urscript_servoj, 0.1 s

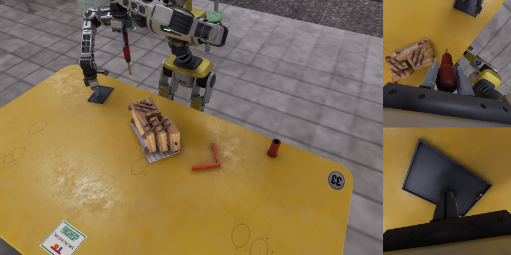R joints 56 78 -85 107 -106 65 -114, 350 -386 15, 0 0 -100, 55 84 0, 2. L joints 121 -7 -81 78 -61 98 20, 315 -124 397, 2 -3 -100, -94 -34 -1, 34. Torso joints 399. Base. Camera 1148 668 1008, -60 -32 -73, -47 88 0
servoj([0.9839, 1.3554, -1.4854, 1.8643, -1.8446, 1.1428, -1.9970]) # right
rq_move(251) # right
servoj([2.1190, -0.1309, -1.4187, 1.3637, -1.0606, 1.7102, 0.3557]) # left
rq_move(175) # left
set_torso([0.399])
set_base([0.000, 0.000, 0.0000])

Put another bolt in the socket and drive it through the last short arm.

servoj([0.9798, 1.3529, -1.4888, 1.8601, -1.8459, 1.1366, -1.9993]) # right
rq_move(255) # right
servoj([2.1204, -0.1330, -1.4180, 1.3574, -1.0595, 1.7139, 0.3528]) # left
rq_move(254) # left
